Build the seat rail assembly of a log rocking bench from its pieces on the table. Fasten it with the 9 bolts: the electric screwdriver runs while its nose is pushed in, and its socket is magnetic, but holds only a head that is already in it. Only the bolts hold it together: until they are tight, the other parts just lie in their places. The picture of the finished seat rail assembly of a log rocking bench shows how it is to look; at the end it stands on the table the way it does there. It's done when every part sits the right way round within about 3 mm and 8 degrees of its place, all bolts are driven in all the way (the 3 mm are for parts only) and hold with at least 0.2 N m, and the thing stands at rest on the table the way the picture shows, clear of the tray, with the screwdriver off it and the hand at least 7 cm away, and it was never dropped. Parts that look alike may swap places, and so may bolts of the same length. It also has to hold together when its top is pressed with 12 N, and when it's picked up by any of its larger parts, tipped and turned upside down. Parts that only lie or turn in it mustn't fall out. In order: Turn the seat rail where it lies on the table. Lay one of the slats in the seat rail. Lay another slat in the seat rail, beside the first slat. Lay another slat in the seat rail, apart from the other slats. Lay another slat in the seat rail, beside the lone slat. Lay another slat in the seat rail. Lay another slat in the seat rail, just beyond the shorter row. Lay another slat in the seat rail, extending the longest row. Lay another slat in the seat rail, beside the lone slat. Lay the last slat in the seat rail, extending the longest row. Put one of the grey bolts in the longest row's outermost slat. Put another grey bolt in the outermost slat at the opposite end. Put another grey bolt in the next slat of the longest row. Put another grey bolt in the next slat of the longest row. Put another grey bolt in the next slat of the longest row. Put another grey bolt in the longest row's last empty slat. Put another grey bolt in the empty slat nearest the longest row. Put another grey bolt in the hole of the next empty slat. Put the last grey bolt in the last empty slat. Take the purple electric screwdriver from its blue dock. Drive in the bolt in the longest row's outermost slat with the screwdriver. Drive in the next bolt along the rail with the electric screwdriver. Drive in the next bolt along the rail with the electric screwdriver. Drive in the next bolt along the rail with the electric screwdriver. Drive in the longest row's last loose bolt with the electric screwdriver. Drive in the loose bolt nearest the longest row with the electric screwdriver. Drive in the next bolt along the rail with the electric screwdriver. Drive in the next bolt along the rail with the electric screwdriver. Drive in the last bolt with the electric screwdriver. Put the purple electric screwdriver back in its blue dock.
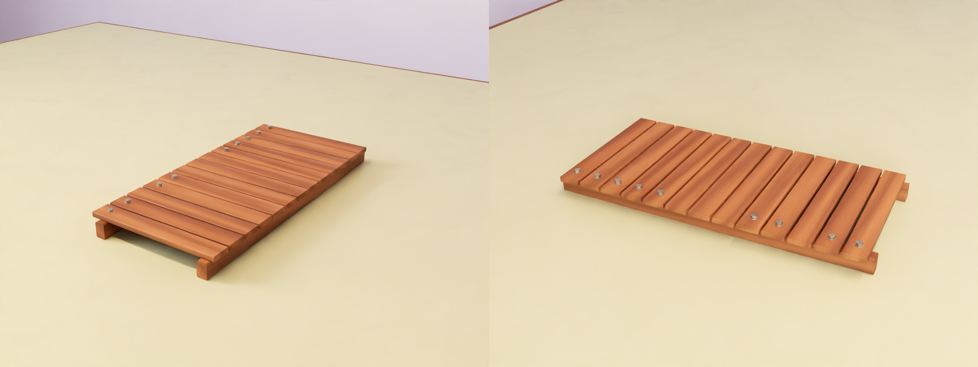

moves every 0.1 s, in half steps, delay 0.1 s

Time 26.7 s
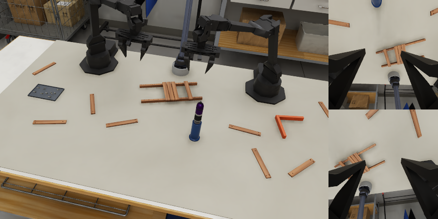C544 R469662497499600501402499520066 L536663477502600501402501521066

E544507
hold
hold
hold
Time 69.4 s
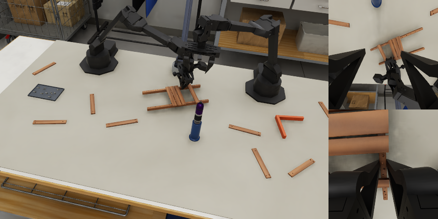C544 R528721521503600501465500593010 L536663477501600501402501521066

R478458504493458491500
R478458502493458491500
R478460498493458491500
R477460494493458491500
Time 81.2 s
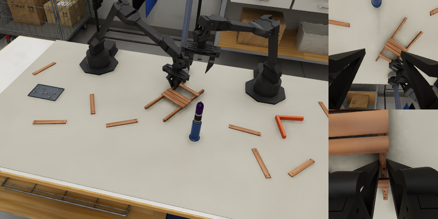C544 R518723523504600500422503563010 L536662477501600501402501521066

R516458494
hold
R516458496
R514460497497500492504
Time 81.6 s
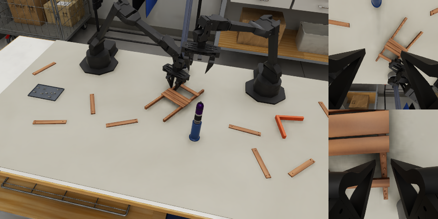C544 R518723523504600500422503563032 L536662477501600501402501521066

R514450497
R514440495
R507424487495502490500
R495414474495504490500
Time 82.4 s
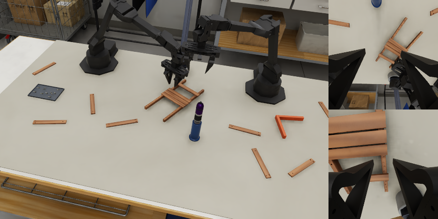C544 R513713517504600500425503567036 L536662477501600501402501521066

R421432400495524494500
R421434396495524492500
R418436392495526492500
R418440392493526493500
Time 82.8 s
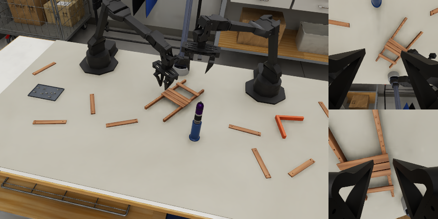C544 R500707502503600500435503576036 L536662477501600501402501521066

R419454394495526494500
R417470398496524496500
R415480398498524496500
R413488398498526498500
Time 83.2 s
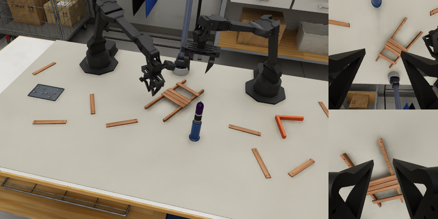C544 R486704486504600498446503584036 L536662477501600501402501521066

R413494396498526498500
R413494398498526498500
R419502402496524498500
R428510407496522498500
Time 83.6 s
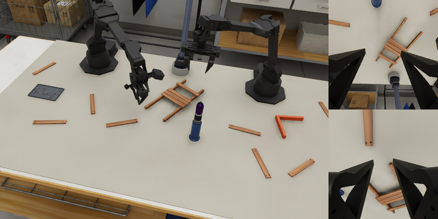C544 R473705472504600498457503590036 L536662477501600501402501521066

R444516421496516498500
R457520438496512498500
R474522462
R486520479498504498500
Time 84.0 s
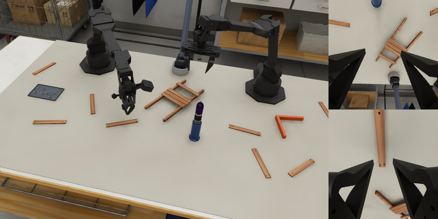C544 R462710459503600498468503595036 L536662477501600501402501521066

R495510490
hold
hold
R500494496
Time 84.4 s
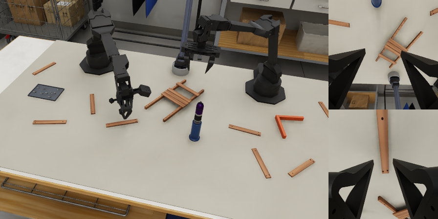C544 R461713458503600498469503595036 L536662477501600501402501521066

hold
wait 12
R499494494
R499498494
R497508494
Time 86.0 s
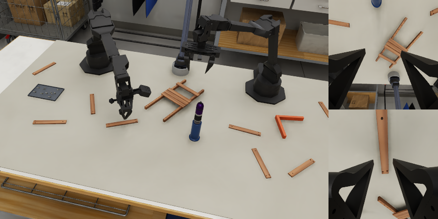C544 R461713458503600498469503595036 L536662477501600501402501521066

R498518496
R496530496
R494536497
R492536499
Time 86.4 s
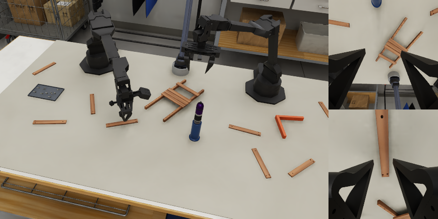C544 R460718458503600498469503595036 L536662477501600501402501521066

R492532499
R494524499
R498516498
hold
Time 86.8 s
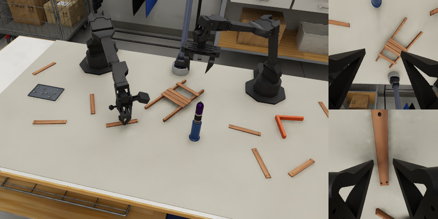C544 R459724458503600498469503595036 L536662477501600501402501521066

hold
hold
R500496496498500498464
hold
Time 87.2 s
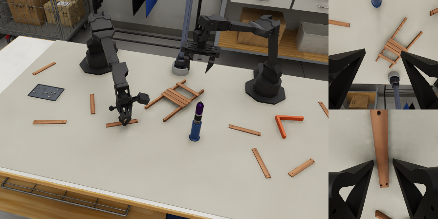C544 R459724458504600498469503595032 L536662477501600501402501521066

hold
hold
hold
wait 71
R500492496 L500484500498500504468
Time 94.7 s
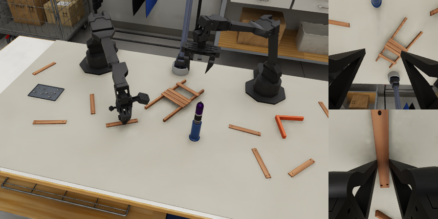C544 R459724458504600498469503595020 L536662477501600501402501521066

R503476492494500499500 L500484500500504504500
R505454487492500497500 L500484500502508504500
R507436487491500495500 L498484502509516507500
R509422489491502493500 L496484502513520509500
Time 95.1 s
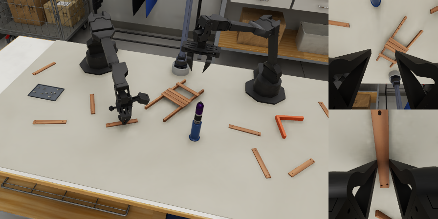C544 R459724458504600498469503595020 L536662477501600502403501524040

R514410499493504487500 L492484503517528510500
R517408508496506478500 L490482503519532512500
R520410516497510470500 L488480505520536514500
R520414522498512462500 L489480507522536516500
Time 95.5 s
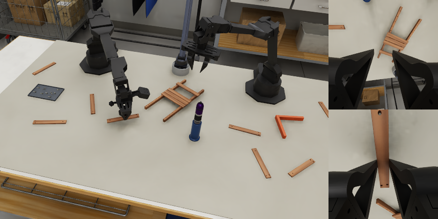C544 R462715460512599499471504596020 L534662478498599514409493542034

R525418526498514458500 L489480507522536518500
R529418525497516454500 L489480507522536520500
R533418527499518452500 L489480507522536522500
R535418529499518452500 L491480507522536522500
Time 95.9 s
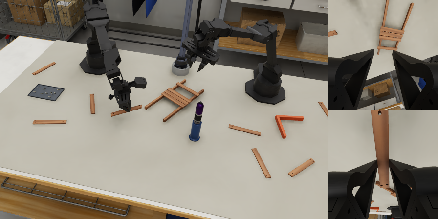C544 R466707466533594500480507598020 L533661479494596527421479558034

R533418531499518452500 L491482507523536524500
R534420533499518452500 L491482507523534526500
R532422533499518452500 L491484507523534528500
R532426533501518452500 L491484507523532528500
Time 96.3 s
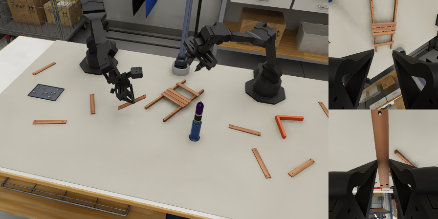C544 R471699472555583499491507599020 L531660480490590542438462568034

R531428531501518452500 L491486507523530530500
R531432531501518452500 L489490509523528532500
R531434529501520454500 L489490509524528534500
R531436529501520454500 L489492509524526534500
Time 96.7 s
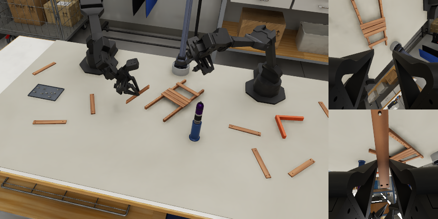C544 R476693478574567497501504600020 L530660481485582555458444571034

R534440533503518453500 L489490509522524534500
R534442537503518453500 L491488509522522538500
R536446536503518453500 L491482513520520540500
R538446536503518451500 L491476513519518544500
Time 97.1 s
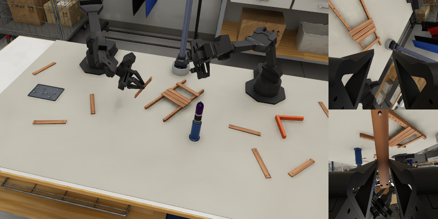C544 R481688483587548491511498599020 L528660483479571567480429568034

R542450538503516451500 L491472515517516545500
R540452538505516451500 L492472515517514547500
R538460538507516453500 L494472517515510549500
R536466538509516455500 L493472515515508551500
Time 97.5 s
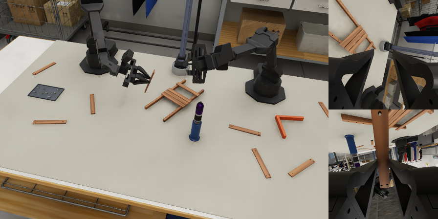C544 R487684489595526485518491598020 L526661484471557577502420560034

R536468533508516457500 L493474515513504551500
R539468526506516461500 L493476515513502551500
R542472514505514469500 L491480515511498551500
R541478504504512477500 L490480515509494551500
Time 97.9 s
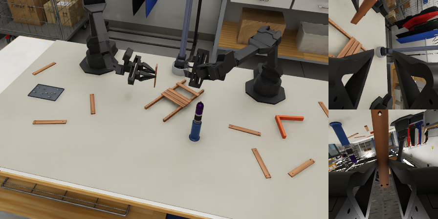C544 R494681494597507478523483596020 L524663486461541582525418552034

R536482498 L489482513507490552500
R528486495 L487482513505488552500
R517488492 L488484515505486550500
L486486518503484550500
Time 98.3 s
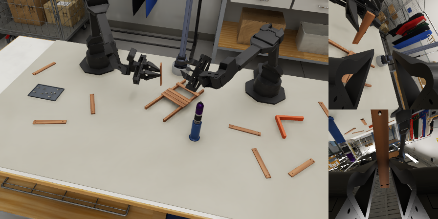C544 R498680494597503475525480595020 L521665488448525582543425550034

L486488518501480548500
L484490518499476546500
L484492518497472545500
L484496518494470543500
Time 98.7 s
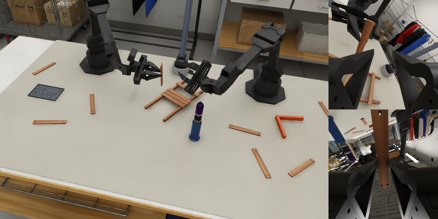C544 R498680494597503475525480595020 L519669490435510575554436555034

L484498516492468539500
L484498516490466535500
L483500514487462531500
L483502514485460530500
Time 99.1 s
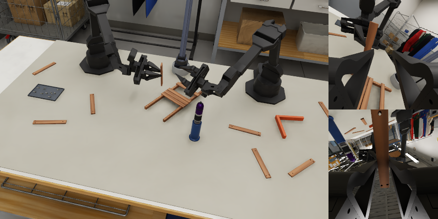C544 R498680494597503475525480595020 L516674492421500562553450568034

L483504514483460526500
L483506514482460522500
L485508514480458518500
L485508514479458514500
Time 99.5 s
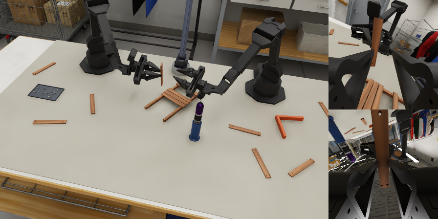C544 R498680494597503475525480595020 L513679494410496543541464583034

L481516512481462508500
L475524511484468502500
L469516507488476501500
L462506504492482501500
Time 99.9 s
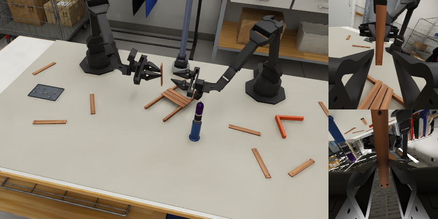C544 R498680494597503475525480595020 L509684496404498526526474593034

L464502502
L468492499
L476484499
hold
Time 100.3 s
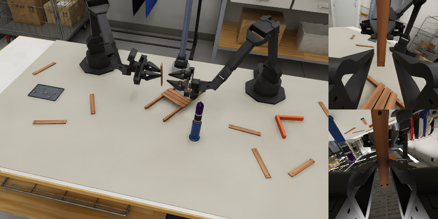C544 R498680494597503475525480595020 L505687497402500522521474594034

L490484497498498504500
hold
hold
hold
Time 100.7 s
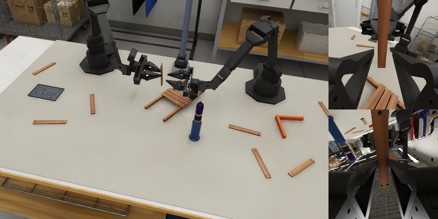C544 R498680494597503475525480595020 L505686496402500521521474594034

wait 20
L492484501
L490486501
L484486502
L480484502499500506500
L474484501
L472484501501500506500
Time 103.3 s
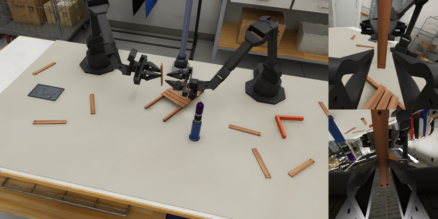C544 R498680494597503475525480595020 L503687497402500521521474594034

L472484501
L474482501501500506500
L478482498
L482482498499500506466
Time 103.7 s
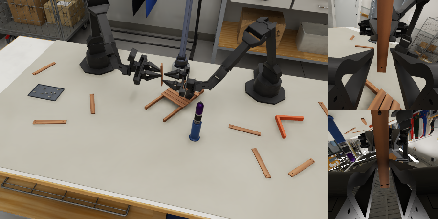C544 R498680494597503475525480595020 L500687497402499522521474594034

hold
hold
hold
hold
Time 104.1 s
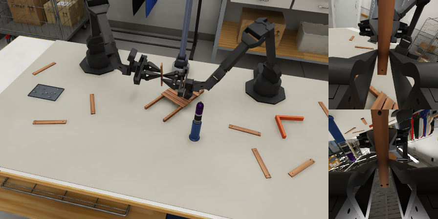C544 R498680494597503475525480595020 L499687497402498522521474594019

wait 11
R502484500496500496500
R496478502496500496516
R494476503
R494476503495500494500
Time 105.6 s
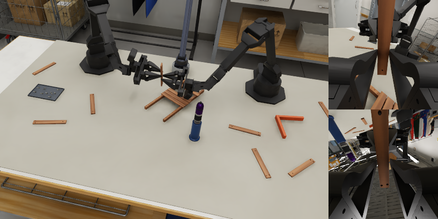C544 R498680494597503475525480595034 L499687497402498522521474594019

hold
hold
R490476501494500497500 L498476500498500504500
R480478502 L506468501496500504500
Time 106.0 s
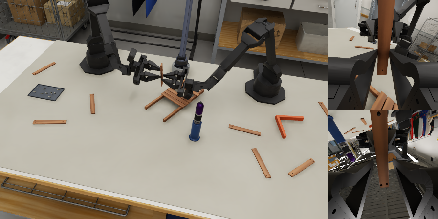C544 R498680494597502475525480595036 L499687497402498522521474594019

R470476501490496499500 L514468501492502501500
R462470498484492502500 L522468502489506495500
R455476497479486506500 L528470503485510488500
R453486495477480510500 L531474505480512480500
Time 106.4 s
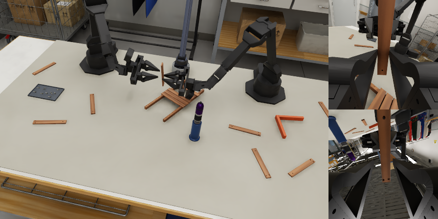C544 R493681494598504478522485596036 L501687498403504525523475594019

R453490493473474513500 L529478507473514475500
R453492491469470515500 L527476505471514473500
R455496489468468519500 L525478505469516473500
R454498487468468519500 L523476504467516473500
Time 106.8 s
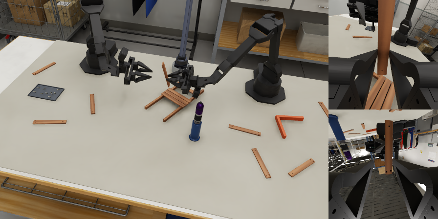C544 R485681493599511492508500600036 L506689499408525531527481594019

R454496487468468521500 L523474504465516473500
R452496487468468519500 L523474504465516473500
R452498487468468521500 L521476504465516473500
R451500489470468521500 L519478506467518473500
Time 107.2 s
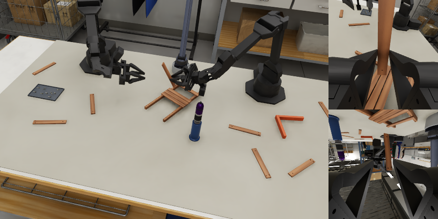C544 R478682492597523507489516598036 L511691501419548534532489594019

R451502489470470521500 L519480508467518473500
R451502489470470521500 L521482508467518473500
R450504487470470521500 L521488506467518471500
R450506485470468521500 L521496504469520469500
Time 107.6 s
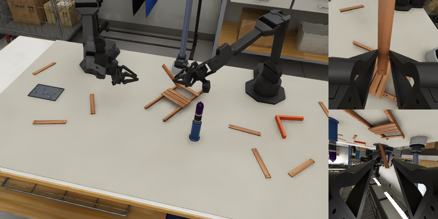C544 R470684491591537518470528591036 L515695502434567532539494592019

R450508487470468519500 L519500504469520469500
R451510489470468519500 L518502502469520469500
R453510489470470521500 L519506504471518469500
R453510489470470521500 L519510504470518467500
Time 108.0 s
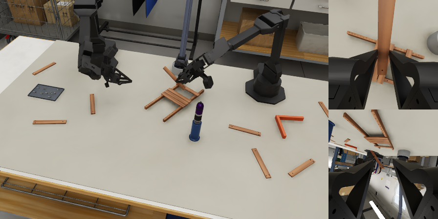C544 R462687489582551527451537579036 L519697503452584526547499588019

R453510489470470521500 L519510504472518467500
R453510491470470521500 L517510504472518467500
R451510489470470521500 L517510504472518467500
R453512489470470523500 L519508504470516467500
